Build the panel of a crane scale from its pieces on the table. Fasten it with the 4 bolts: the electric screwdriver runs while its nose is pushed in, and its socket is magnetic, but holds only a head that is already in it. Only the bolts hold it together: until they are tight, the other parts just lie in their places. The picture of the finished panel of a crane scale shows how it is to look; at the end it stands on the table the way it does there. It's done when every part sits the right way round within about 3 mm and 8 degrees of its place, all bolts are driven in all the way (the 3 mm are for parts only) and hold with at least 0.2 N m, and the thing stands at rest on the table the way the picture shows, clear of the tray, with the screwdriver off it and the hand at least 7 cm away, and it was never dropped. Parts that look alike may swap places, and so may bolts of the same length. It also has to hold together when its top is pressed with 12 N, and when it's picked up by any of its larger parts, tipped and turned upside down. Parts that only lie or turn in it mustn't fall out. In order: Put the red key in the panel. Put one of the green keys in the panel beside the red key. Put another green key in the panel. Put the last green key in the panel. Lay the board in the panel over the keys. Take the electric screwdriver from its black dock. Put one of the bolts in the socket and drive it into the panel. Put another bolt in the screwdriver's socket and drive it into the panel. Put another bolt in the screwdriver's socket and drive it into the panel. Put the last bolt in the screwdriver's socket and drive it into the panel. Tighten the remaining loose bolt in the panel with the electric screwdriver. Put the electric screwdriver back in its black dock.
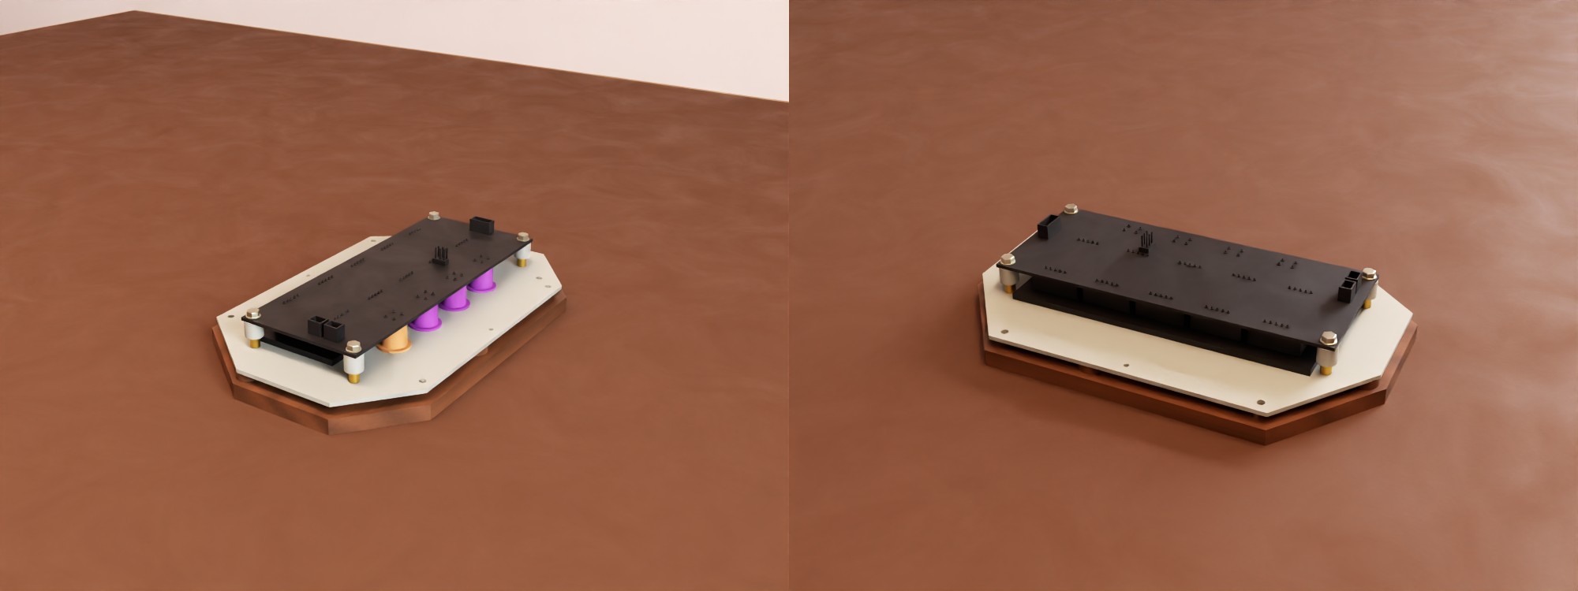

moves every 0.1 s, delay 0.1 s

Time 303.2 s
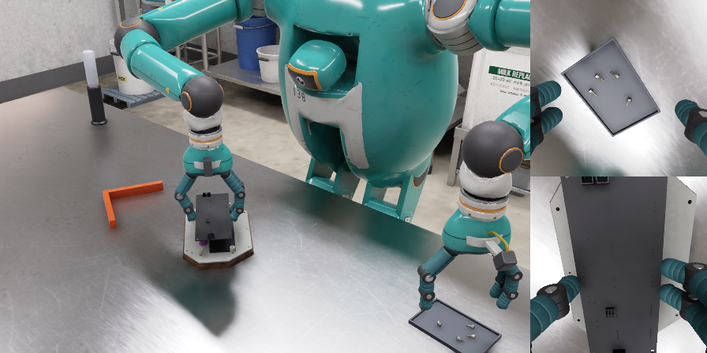C528 R473639474501600500599499510063t500461646i512541647m488541647e432571536 L569631404501600500400501490092t500555646i512447647m488446646e630543434

hold
R500500500
hold
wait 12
R499502501
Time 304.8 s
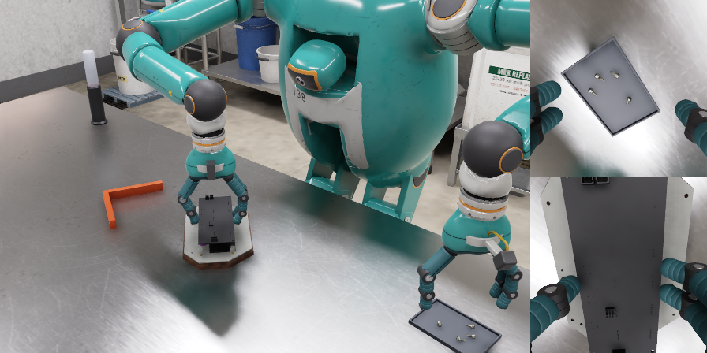C528 R473639474502600500599498510063t500461646i512541647m488541647e432571536 L569631404501600500400501490092t500555646i512447647m488446646e630543434

R499504501
R499505501
R500505501
R500503500499500501500
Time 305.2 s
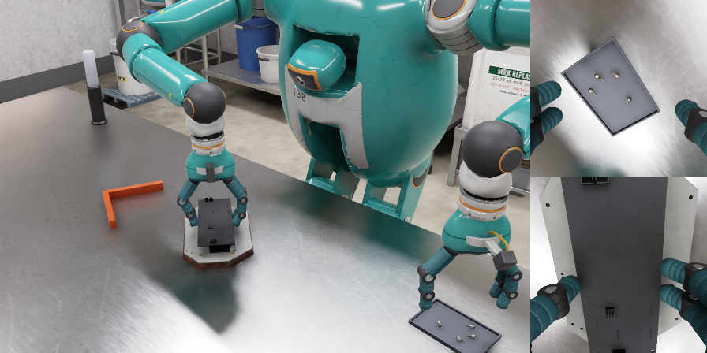C528 R473641475501600500599499510063t500461646i512541647m488541647e432572537 L569631404501600500400501490092t500555646i512447647m488446646e630543434

R500501500
R500500500500500500500
hold
hold
